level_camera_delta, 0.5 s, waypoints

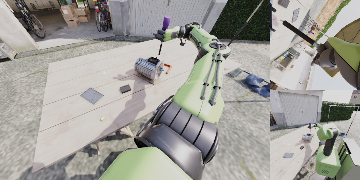R 132 217 658, -77 4 64, -63 6 -77, 0, tips 9 57 120, 19 43 118, 5 46 75, -9 35 64. Base. Head -48 50. Camera 553, 0 77 64, 100 0 0

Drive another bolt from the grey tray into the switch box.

R479531499500498500500t511526485i502489493m500500497r500502497 B500500500 E500500
